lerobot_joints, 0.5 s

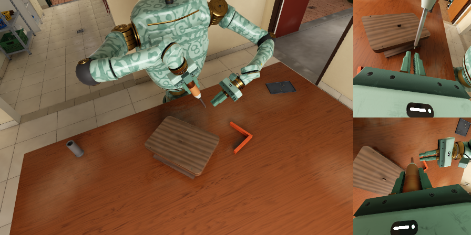R joints 105 38 -85 116 130 -88 103, 413 -55 308, -1 38 -93, -2 93 38, 34. L joints 53 48 -64 113 116 -52 144, 419 48 176, 0 -86 -50, -100 0 0, 9. Torso joints 315. Base. Camera 988 -296 840, -64 17 -75, 37 92 -11
{"right_j1.pos": 105.0, "right_j2.pos": 37.7, "right_j3.pos": -85.4, "right_j4.pos": 116.2, "right_j5.pos": 129.6, "right_j6.pos": -87.8, "right_j7.pos": 103.0, "right_grip.pos": 31, "left_j1.pos": 53.3, "left_j2.pos": 48.2, "left_j3.pos": -63.6, "left_j4.pos": 112.9, "left_j5.pos": 115.6, "left_j6.pos": -52.4, "left_j7.pos": 144.4, "left_grip.pos": 8, "t1.pos": 315.1, "forward.pos": 0.0, "left.pos": 0.0, "turn_left.pos": 0.0}

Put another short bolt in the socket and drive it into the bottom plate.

{"right_j1.pos": 118.1, "right_j2.pos": 39.5, "right_j3.pos": -94.7, "right_j4.pos": 125.5, "right_j5.pos": 141.5, "right_j6.pos": -105.8, "right_j7.pos": 107.7, "right_grip.pos": 22, "left_j1.pos": 55.5, "left_j2.pos": 58.1, "left_j3.pos": -62.4, "left_j4.pos": 116.3, "left_j5.pos": 119.8, "left_j6.pos": -63.5, "left_j7.pos": 133.9, "left_grip.pos": 9, "t1.pos": 315.2, "forward.pos": 0.0, "left.pos": 0.1, "turn_left.pos": 0.0}
